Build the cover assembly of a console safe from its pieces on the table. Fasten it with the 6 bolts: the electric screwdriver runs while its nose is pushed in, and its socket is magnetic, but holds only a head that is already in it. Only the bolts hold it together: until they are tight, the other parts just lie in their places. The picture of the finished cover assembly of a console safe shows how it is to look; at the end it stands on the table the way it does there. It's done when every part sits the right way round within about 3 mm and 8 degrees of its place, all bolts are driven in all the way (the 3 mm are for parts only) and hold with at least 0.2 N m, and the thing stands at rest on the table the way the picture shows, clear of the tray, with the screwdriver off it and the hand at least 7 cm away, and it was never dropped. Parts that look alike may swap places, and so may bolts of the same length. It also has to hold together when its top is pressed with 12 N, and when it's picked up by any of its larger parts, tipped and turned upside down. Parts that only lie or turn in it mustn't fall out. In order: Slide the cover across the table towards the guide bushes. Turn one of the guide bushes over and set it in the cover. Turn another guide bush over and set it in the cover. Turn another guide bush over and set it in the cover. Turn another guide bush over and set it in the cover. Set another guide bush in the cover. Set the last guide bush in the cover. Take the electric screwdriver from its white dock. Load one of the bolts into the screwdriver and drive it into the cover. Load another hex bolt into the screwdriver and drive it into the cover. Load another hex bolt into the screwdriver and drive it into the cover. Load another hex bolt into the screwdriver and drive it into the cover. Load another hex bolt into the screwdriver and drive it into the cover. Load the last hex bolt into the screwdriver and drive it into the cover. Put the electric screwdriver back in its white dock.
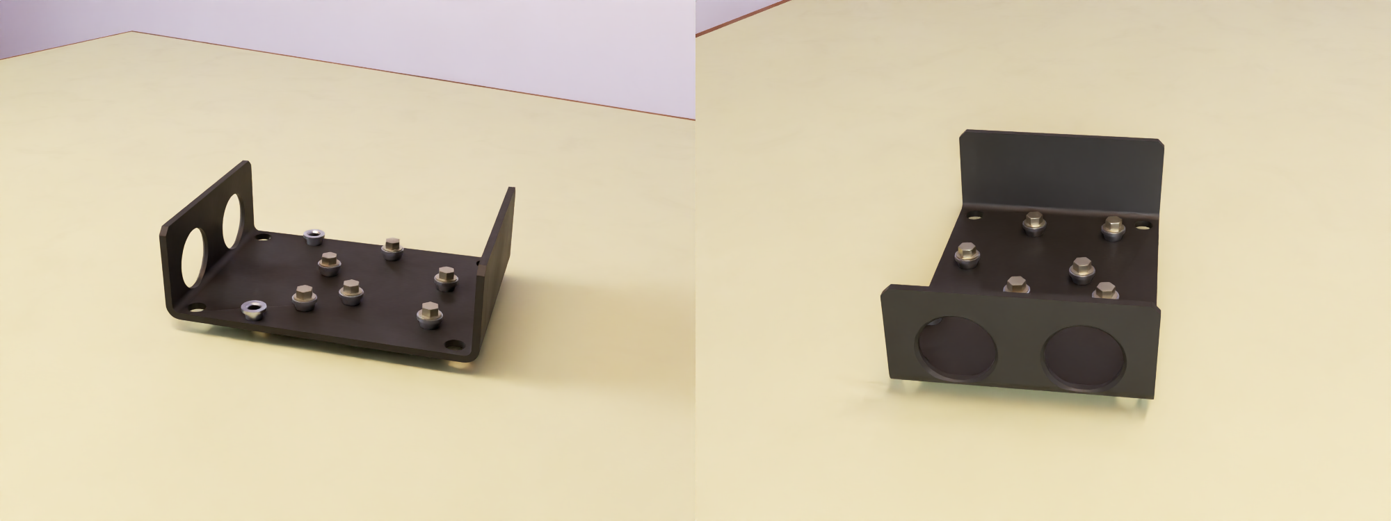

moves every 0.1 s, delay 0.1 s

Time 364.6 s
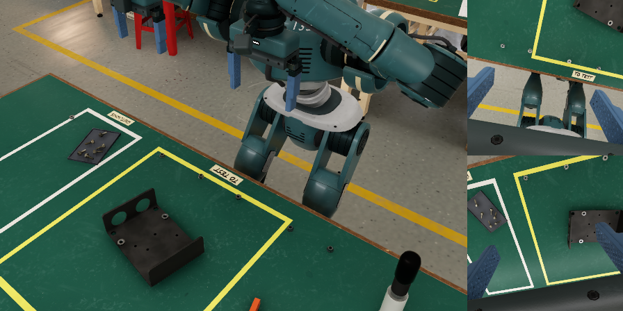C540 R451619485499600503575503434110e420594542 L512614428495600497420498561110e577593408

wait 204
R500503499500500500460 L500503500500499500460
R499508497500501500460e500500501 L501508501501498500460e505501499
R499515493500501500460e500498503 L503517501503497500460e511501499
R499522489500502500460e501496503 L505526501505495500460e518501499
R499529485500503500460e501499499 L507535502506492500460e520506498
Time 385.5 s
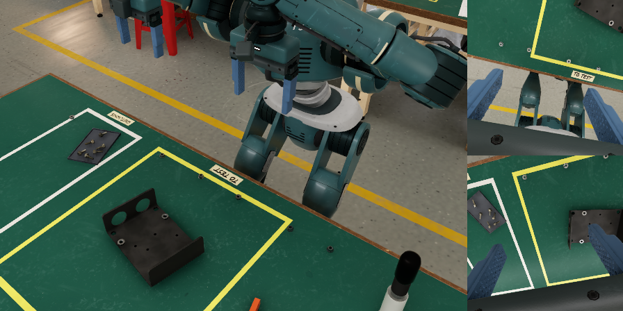C540 R451624483499600503574503433085e420594543 L512619428495600499418496558084e581593407

R498536482500503500460 L509541502507491499460
R497541480500503500460 L510544501508490499460
R495541478499503500500e497513488 L510546501508489499500
R495540479499503500500 L511546503508490499500
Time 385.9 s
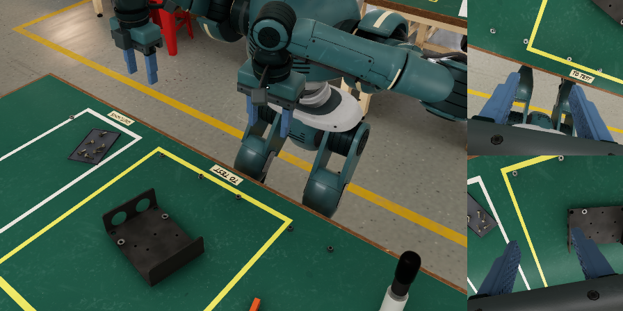C540 R450640475499600503571503430049e419598538 L516637429496599509411492544048e590602405

R494541480500504500500 L512547503508490498500e519522497
R495543479500504500500 L512547503508490498500
R496543480499503500500 L511547503508490498500
R498543481499503500500 L510547504508490497500
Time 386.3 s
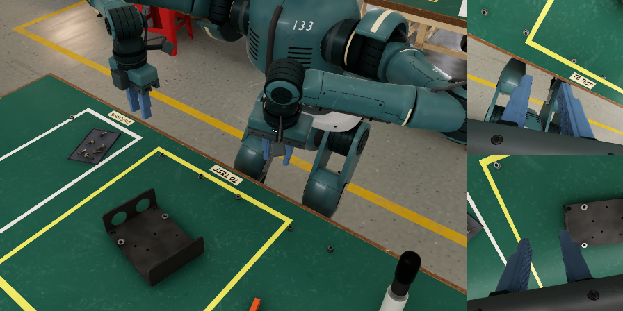C540 R448659465499600503567503426032e419606532 L521658430496598521405490529030e597612404

R499542480500504500500 L510547503508490497500
R499541480500504500500 L510547501508490497500
R498541481499503500500 L511546500508490497500
R498539484499503500500 L511545501507491496500
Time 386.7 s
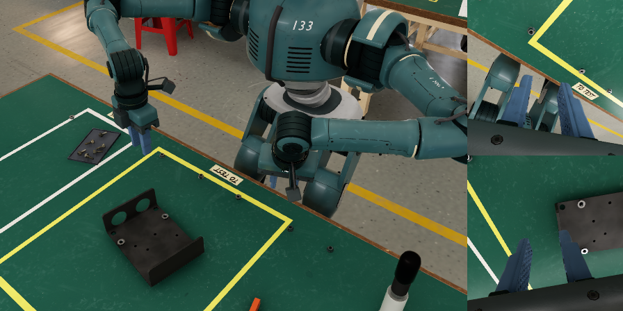C540 R447677457500600503563503423032e420614524 L525678431497595532401492513030e602623404

R499533487 L511545503507491496500
R500525491500502501500 L510543502507491497500
R501516495 L509536500506493497500
R501509497 L506527499504495498500
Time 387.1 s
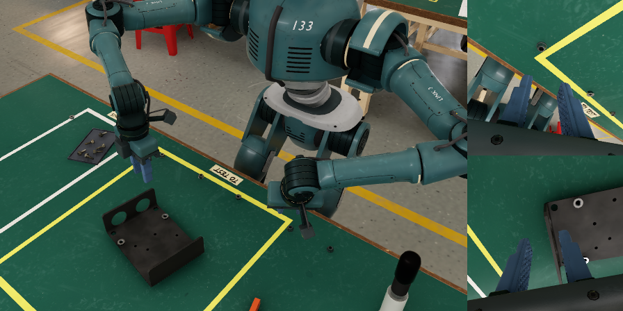C540 R447690452499600504561503421032e421620519 L529697431497591542400497499030e604631405

R500504499 L503518499502497499500
L501510500
L501504500
L500501500500500499500
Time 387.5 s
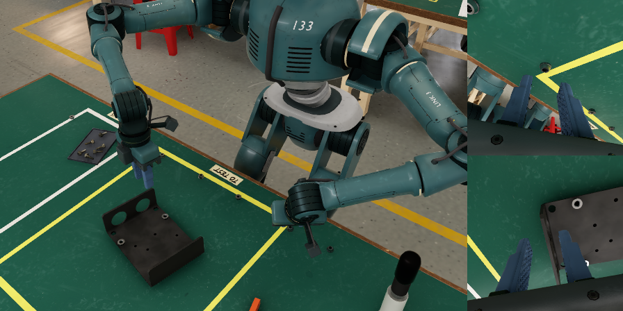C540 R447692451499600503561503421032e421620519 L531704431497589545400498495030e605633406

hold
L500500500500500500500
hold
hold
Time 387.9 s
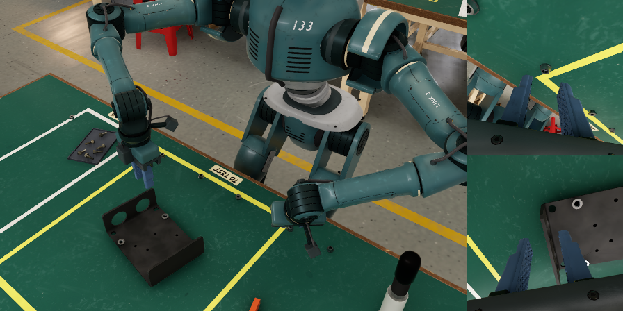C540 R447692451499600503561503420032e421620519 L531704431497589545400499495030e604633406

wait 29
R500501500
R499504500
R500508499
R501512499
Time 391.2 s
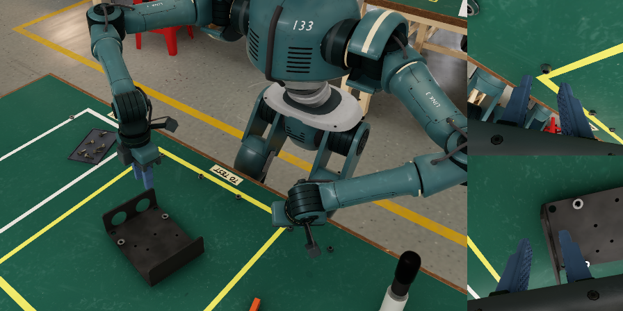C540 R447694451499600503561503420032e421621518 L531704431497589545400499495030e604633406

R501516500
R500519501499501500500
R500521501
R500521500
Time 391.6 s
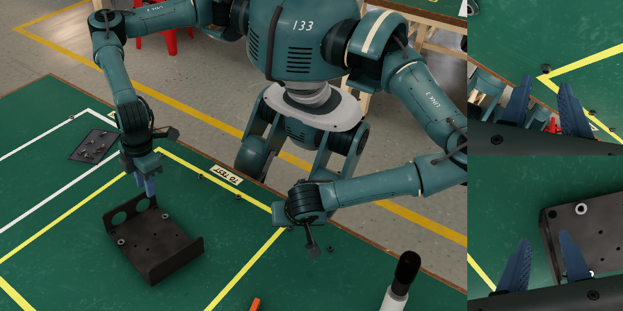C540 R447702451499600503560503420032e421625518 L531704431497589545400499495030e604633406

R501520500
R500517500
R500513500
R500510500
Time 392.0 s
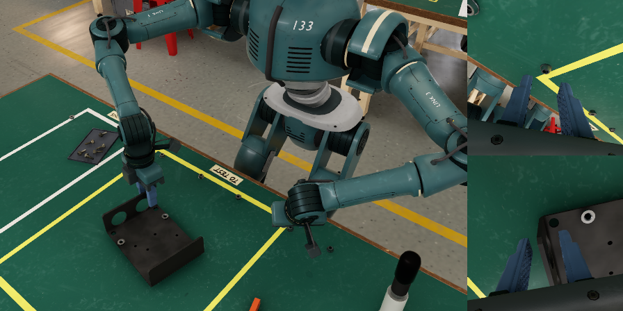C540 R447709451499600503560502420032e422629517 L531704431497589545400499495030e604633406

R499506500
R499503500
hold
hold
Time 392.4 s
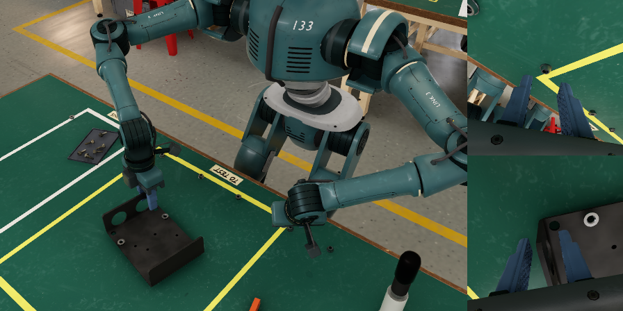C540 R447711451499600502560502420032e422630517 L531704431497589545400499495030e604633406

R500500500500500500468
hold
hold
hold
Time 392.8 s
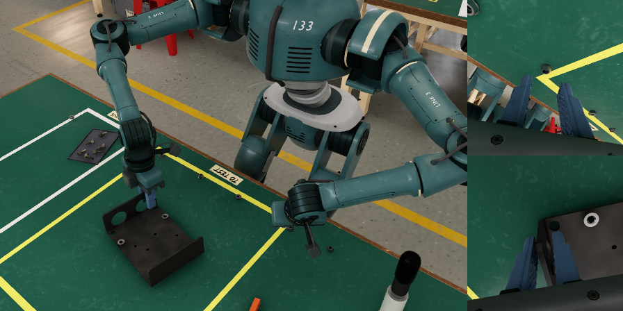C540 R447711451499600502560502420009e422630517 L531704431497589545400499495030e604633406

hold
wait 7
R501500501
R502500503
R503500507500501500500
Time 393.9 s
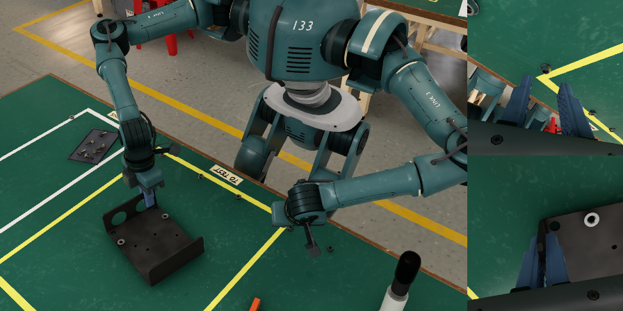C540 R447711451499600502560502420004e422630517 L531704431497589545400499495030e604633406

R505500513501502500500
R507499520501501500500
R509500524501501500500
R510500527501502500500 L500499501
